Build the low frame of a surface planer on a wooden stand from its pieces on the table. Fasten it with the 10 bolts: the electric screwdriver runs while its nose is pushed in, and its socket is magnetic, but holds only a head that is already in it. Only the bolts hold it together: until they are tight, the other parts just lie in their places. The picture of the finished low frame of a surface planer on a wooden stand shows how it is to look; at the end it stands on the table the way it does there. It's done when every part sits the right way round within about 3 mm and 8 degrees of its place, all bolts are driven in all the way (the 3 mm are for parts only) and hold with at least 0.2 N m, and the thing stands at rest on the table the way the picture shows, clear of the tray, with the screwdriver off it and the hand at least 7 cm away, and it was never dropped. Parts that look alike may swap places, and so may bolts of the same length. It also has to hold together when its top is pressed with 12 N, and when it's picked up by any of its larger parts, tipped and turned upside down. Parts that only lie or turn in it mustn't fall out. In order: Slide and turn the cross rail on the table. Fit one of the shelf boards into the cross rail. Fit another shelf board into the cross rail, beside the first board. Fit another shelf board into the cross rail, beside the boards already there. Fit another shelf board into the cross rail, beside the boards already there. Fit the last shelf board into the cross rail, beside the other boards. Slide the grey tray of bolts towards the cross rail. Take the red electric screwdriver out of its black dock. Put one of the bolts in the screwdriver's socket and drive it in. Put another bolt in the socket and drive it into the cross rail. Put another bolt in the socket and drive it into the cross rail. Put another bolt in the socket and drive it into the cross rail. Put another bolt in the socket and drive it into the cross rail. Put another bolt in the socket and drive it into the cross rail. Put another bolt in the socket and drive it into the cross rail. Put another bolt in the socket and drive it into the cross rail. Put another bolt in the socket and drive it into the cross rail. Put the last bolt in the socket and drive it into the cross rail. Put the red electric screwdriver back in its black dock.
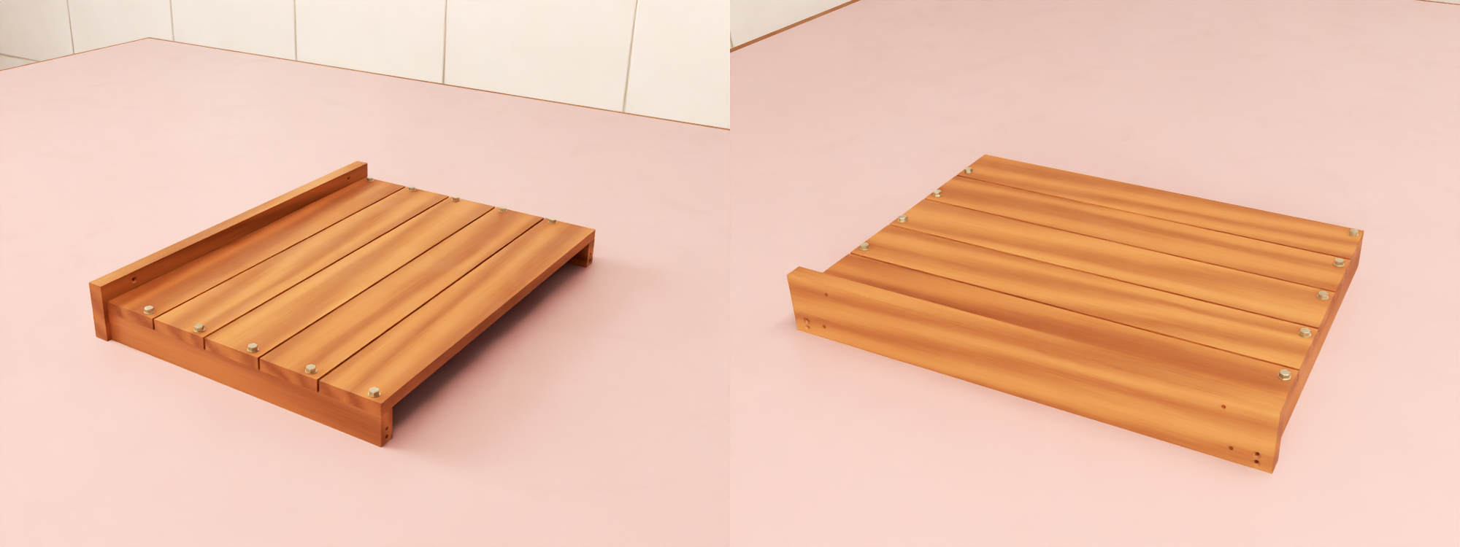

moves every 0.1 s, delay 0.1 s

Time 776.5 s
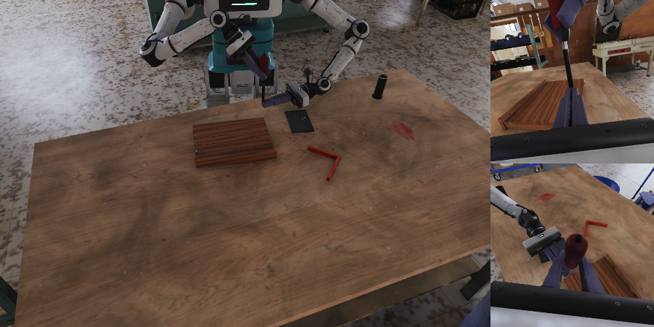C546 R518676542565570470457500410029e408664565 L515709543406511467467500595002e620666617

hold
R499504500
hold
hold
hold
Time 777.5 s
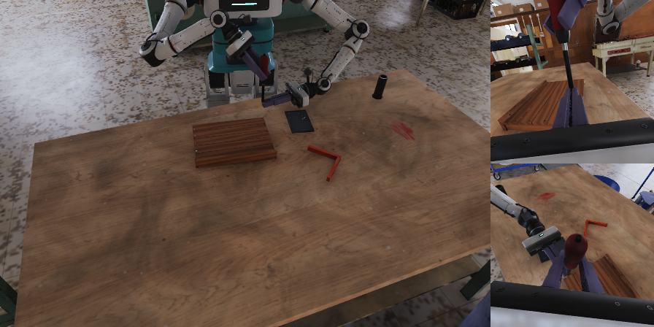C546 R518676541564570470457500410029e408664565 L515708543406511468467500595003e620666617

hold
hold
hold
L500499500
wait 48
L500499500500500500515
L500499500500500500513
hold
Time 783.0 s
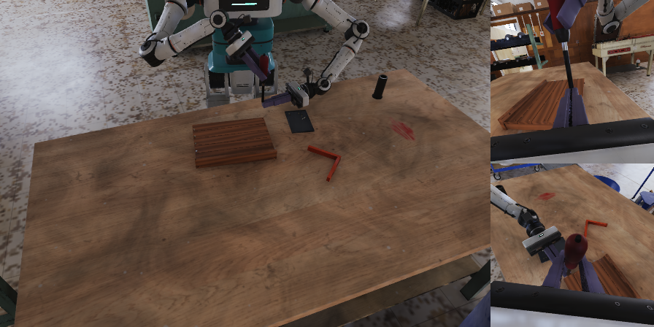C546 R518676541564570470457500410029e408664565 L515709543406511468467500595003e620666617

hold
hold
hold
hold
L502501501
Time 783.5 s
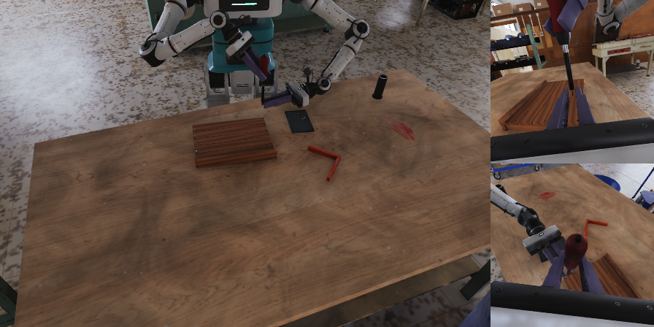C546 R518677541564570470457500410029e408664566 L515708543406511468467500595016e620666617

L505501502
L509501501501500499500
L512501499501500497497
R500501501 L512502494502500493509
R500505501 L510504489504500489500
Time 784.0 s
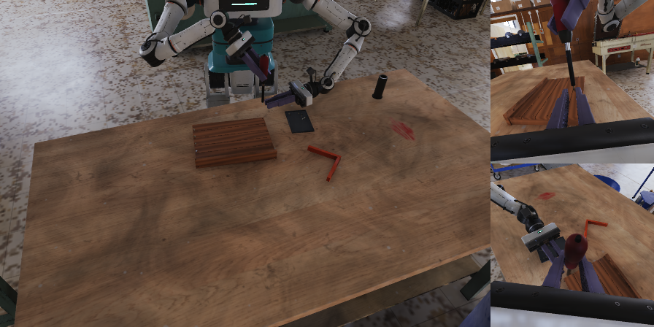C546 R518677541564570470457500410029e408664566 L519709543406515468467500595015e622664618

R500512501 L504507485506500486497
R500518502 L496510482506500484497
R500522502500501500500 L488515483506500484500
R501523501 L483520486506500485497
R502518501 L484522490504500488500
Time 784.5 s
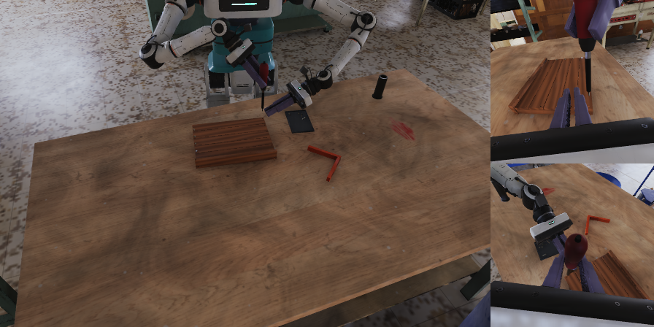C546 R518686542564570469456500410029e407668568 L517715534414542471468500595009e621653606

R501512501 L488521493503499491497
R500507500 L492518496502499495500
R500504500 L496514499501500498497
L499510501
L501505500500500500497
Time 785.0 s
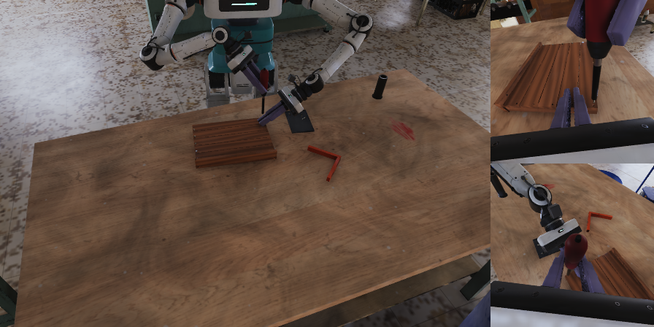C546 R519691542564570469456500410029e406671571 L512725532420553472467499594008e615650594

hold
L501503500500500499500
hold
hold
hold
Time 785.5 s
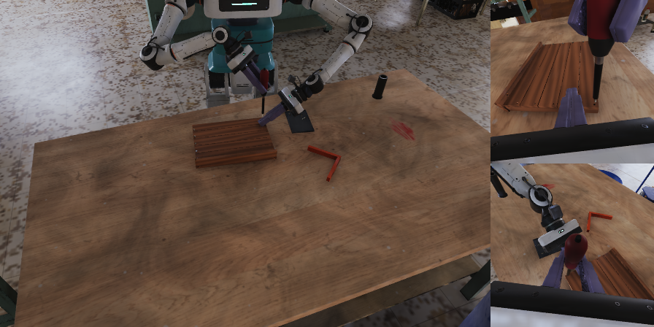C546 R519691542564570469456500410029e406671571 L512725531420553472467500594000e615651594

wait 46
R500501500
R500504500
R499506499
R499505499
R499504500
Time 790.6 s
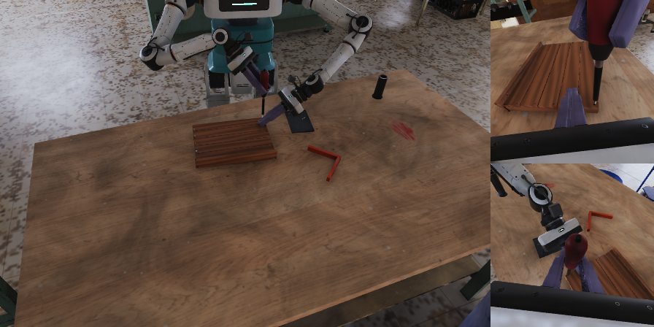C546 R519693542564570469456500410029e406671571 L512725531420553472467500594000e615651594

R500504500
R500504499
hold
hold
hold
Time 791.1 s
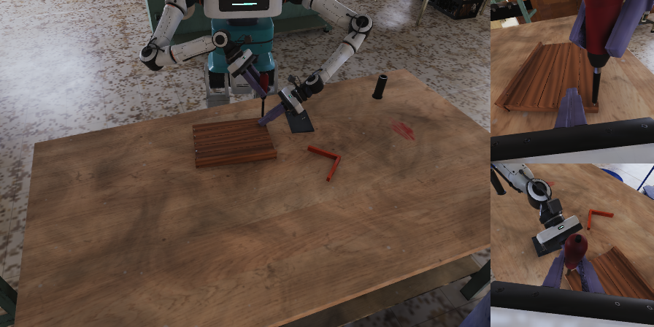C546 R519695542564570469456500410029e405672572 L512725531420553472467500594000e615651594

hold
Re496490495
hold
hold
hold
hold
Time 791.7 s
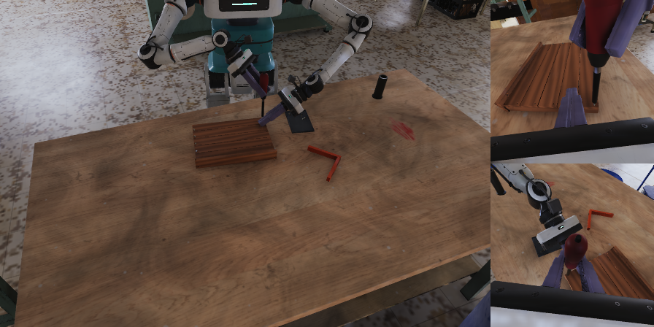C546 R519695542564570469456500410029e404670571 L512725531420553472467500594000e615651594

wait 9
R500500500
R500502500
R500504500
R500504500
R499504500
R499504500
